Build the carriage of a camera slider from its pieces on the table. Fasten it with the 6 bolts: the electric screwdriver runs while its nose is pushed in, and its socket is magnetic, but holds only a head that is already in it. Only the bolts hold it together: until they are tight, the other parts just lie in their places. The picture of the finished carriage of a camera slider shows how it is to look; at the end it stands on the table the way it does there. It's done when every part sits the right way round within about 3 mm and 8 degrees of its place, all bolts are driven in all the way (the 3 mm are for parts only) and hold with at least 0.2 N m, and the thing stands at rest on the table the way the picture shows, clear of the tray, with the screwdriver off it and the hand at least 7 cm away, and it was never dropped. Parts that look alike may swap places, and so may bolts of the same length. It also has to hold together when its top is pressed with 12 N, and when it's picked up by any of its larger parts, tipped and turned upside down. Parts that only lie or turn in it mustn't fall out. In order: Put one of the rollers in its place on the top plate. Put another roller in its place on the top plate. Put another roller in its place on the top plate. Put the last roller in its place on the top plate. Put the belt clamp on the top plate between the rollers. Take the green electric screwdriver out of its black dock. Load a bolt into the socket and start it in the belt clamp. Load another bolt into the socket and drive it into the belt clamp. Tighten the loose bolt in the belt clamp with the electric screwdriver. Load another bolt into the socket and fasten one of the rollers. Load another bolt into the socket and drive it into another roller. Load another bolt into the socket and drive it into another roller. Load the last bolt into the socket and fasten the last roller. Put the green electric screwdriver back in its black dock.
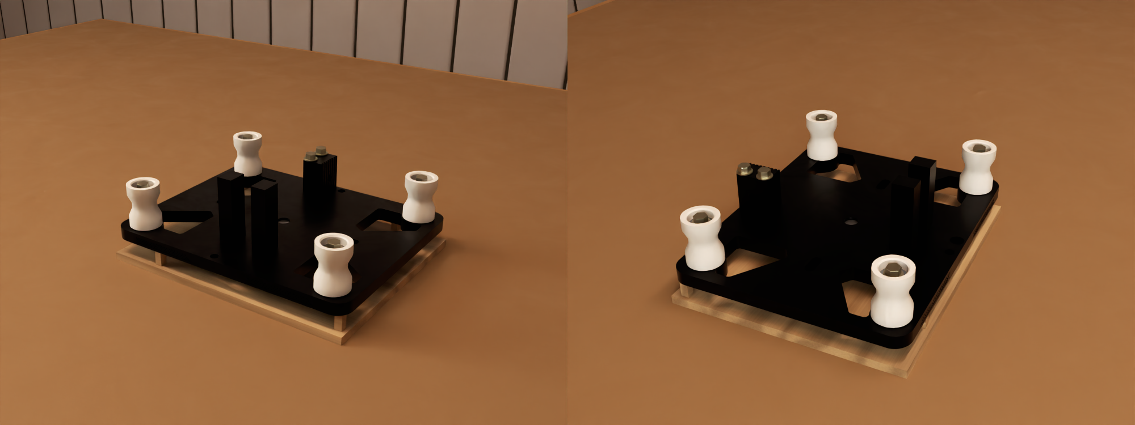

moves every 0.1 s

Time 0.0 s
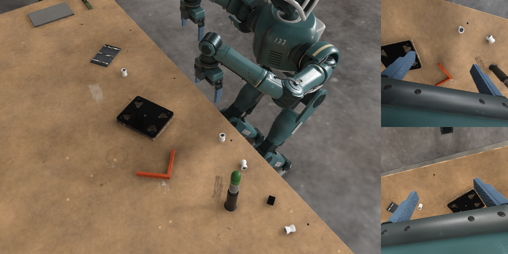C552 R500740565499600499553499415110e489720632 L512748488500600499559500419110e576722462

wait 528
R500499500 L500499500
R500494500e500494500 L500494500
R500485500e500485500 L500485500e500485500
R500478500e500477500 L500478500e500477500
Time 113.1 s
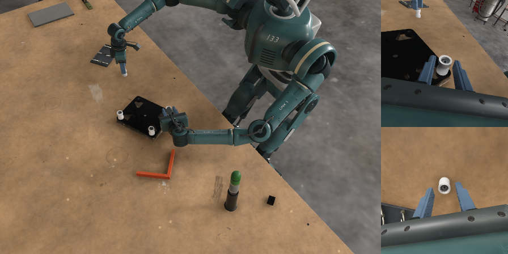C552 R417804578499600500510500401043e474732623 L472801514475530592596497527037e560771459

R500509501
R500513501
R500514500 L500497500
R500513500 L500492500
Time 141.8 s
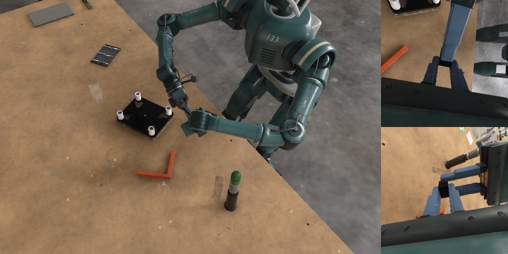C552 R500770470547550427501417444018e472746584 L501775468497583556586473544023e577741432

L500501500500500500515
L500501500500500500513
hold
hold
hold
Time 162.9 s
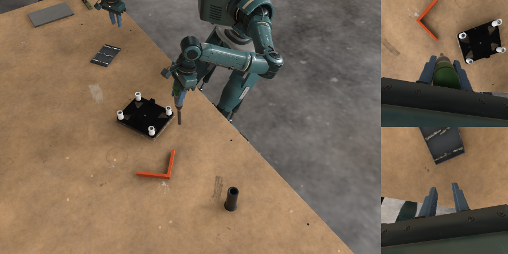C552 R403780635500600502416499554030e433712703 L483746476476596489453498588033e565720495

B500484500
B500487500
B500490500
B500494500
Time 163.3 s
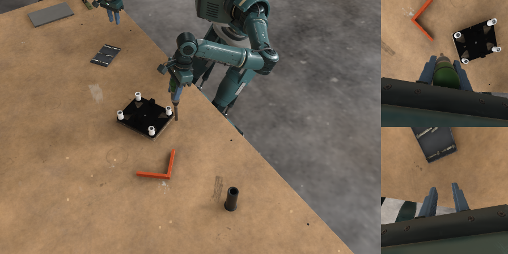C552 R400780640500600502416499554030e430712708 L480746480476596489453498588033e561720500

hold
hold
hold
hold
hold
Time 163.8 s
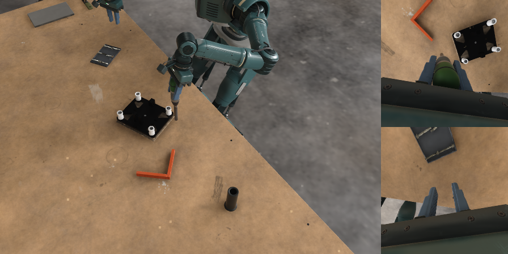C552 R400780640500600502416499554030e429712708 L480746480476596489453498588033e561720500

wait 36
R500501499500498500500
R500501497500495500500
R499503494500489500500
R497506490500483500500
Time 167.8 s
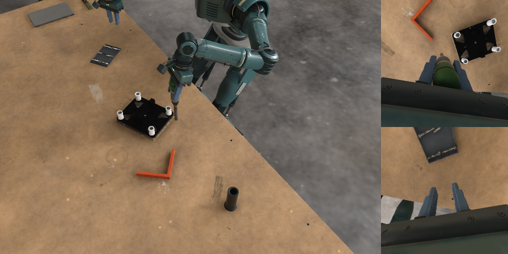C552 R400781638500600502412499547030e429712707 L480746480476596489453498588033e561720500

R496509486500476500500
R496511483500469500500
R496512482500465500500
R494512482500465500483e492501480
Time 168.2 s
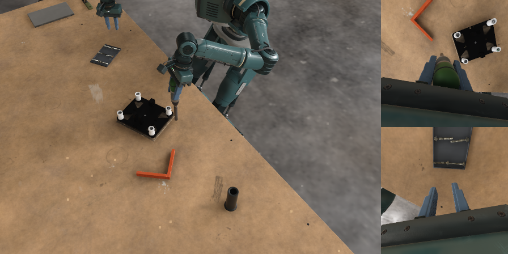C552 R398785631500600502400500506030e425713700 L480746480476596489453498588033e561720500

R494512482499464500500
R495512481499464500500
R495512480500464500500
R495512480500463501500
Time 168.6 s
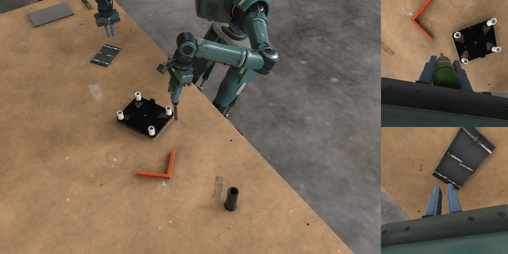C552 R396791622499600501411500455013e422715691 L480746480476596489453498588033e561720500

R495512481500463501500
R495512481500464500500e496505479
R495513482499468500500
R496514485499472500500
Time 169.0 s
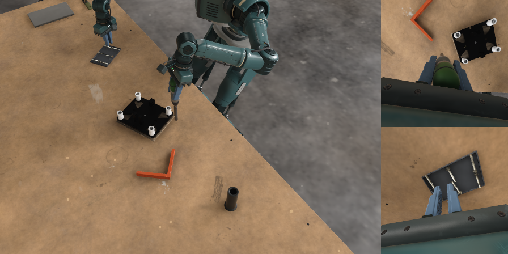C552 R395796614499600501445500416013e420718682 L480746480476596489453498588033e561720500

R497516489500478500500
R498517492500485500500
R499517496500491500500
R500516499
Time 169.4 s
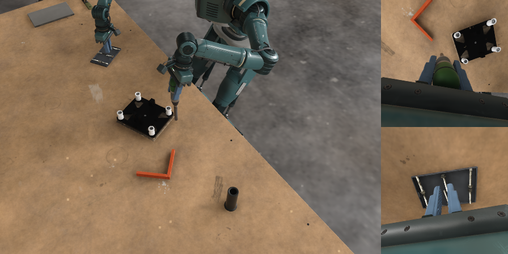C552 R395803610499600500468500405013e419723677 L480746480476596489453498588033e561720500

R500512500
R500508500
R500504500
hold
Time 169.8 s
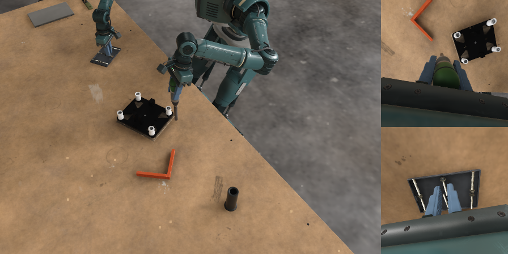C552 R394807610499600500468500405013e419724676 L480746480476596489453498588033e561720500

hold
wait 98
R500501500
R500503500
R499505500
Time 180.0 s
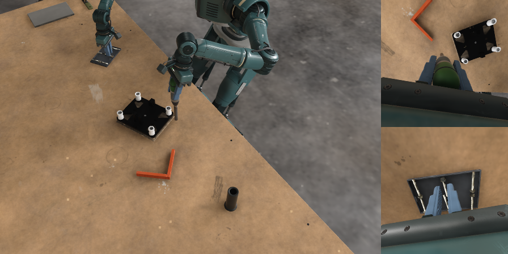C552 R395808610499600500468500405013e419725676 L480746480476596489453498588033e561720500

R499507500
R500508500
R500507500
R499505500
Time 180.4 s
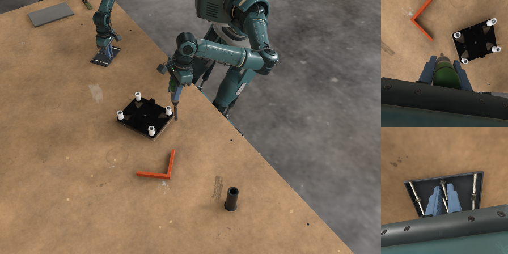C552 R394811610499600500468500405013e419726675 L480746480476596489453498588033e561720500

R499504501
hold
R500501501
R500501500500500500487
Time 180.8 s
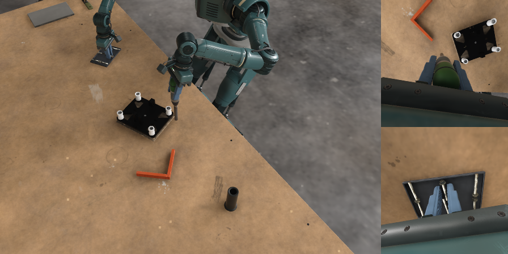C552 R394812610499600500468500405013e419727675 L480746480476596489453498588033e561720500

hold
hold
hold
hold
hold
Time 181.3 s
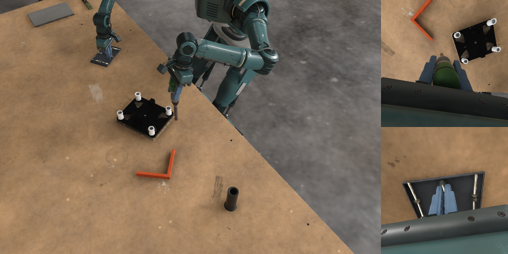C552 R394812610499600500468500405004e419727675 L480746480476596489453498588033e561720500

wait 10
R500499501 L499499502
R500496501 L497498506500499500500
R501491499499500500500 L493497514500497500500
R502487497498501499500 L488496521500495500500
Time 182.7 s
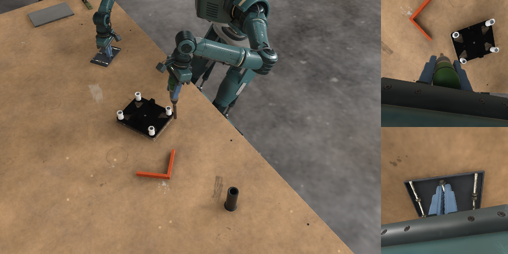C552 R394810610499600500468499405004e419726676 L478746483476596489451498587033e560720500

R505484493496503497500 L483495529500494499500
R509482487492505495500 L478494537500493499500
R515482480488507492500e501496508 L475493542500491500500
R520483475485509489500 L474492544500490500500e470490505
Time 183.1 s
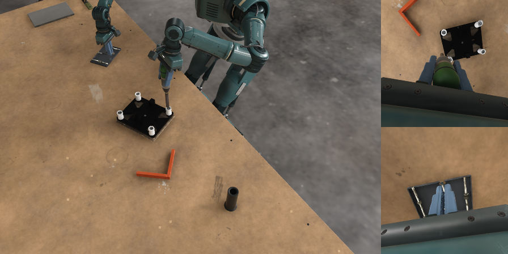C552 R398803605506599489461492408004e419724679 L470744498478597487442498582033e551718501

R524485469482511486500 L474493543500491500500
R526487465479513484500 L473494543500491500500
R528489464479513482500 L473495544500490500500
R529487463479513480500 L472494545500490500500e464480517
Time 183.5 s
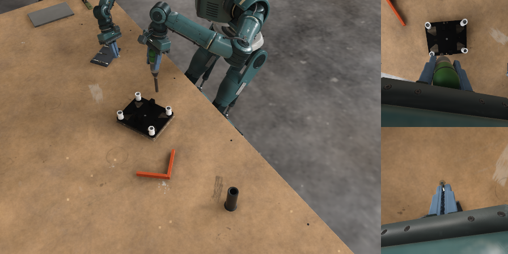C552 R409796591523588459442478421004e419728683 L458741516480597484431498572033e536714505

R529487463478512478500 L473493545500491500500
R530487463479511477500 L475492544500491500500e465481522
R530486463480510476500 L475493543500490500500e467478525
R531486464480509476500 L473493542499490501500
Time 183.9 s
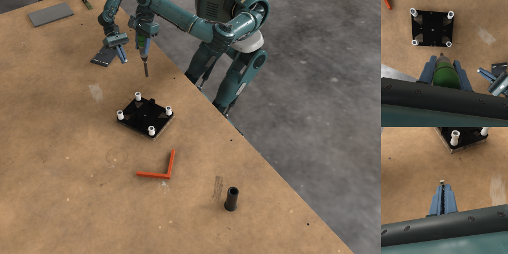C552 R420790576539561431423480439004e420740684 L447739535483597481421498562033e521705514

R529486466481508476500 L474494541499491501500
R526486468482506476500 L477496538499492501500
R522487471484505479500 L482499530500493500500
R520489476487504482500 L486502523500495500500
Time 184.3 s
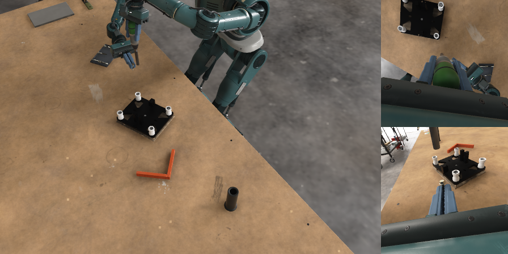C552 R431785562546526415413494451004e424756680 L437737551485596478414498552033e508701527

R515491483490502486500 L491505515500497501500
R510494489493501491500 L496507507
R505497494496501495500 L499506502
R502499497 L500504501
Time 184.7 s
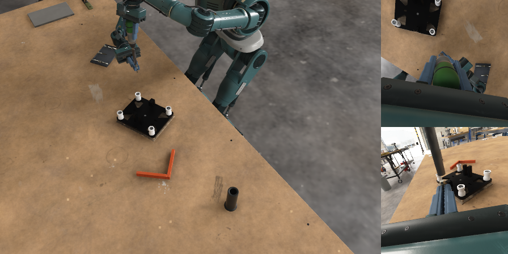C552 R436782557547510412412502453004e428764677 L435740555485596478413498549033e505702529

hold
R500499500 L501500500
hold
hold
